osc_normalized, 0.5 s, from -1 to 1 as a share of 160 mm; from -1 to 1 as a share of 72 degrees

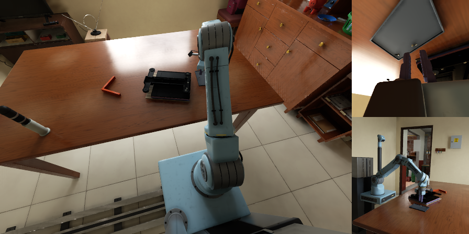R 657 -165 61, -1 0 -100, -83 56 0, 18. Base. Camera 8 168 616, 52 -13 -84, -24 -97 0

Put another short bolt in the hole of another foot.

[0.001, -0.005, -0.049, 0.007, -0.002, 0.007, 0.49, 0.000, 0.000, 0.000]
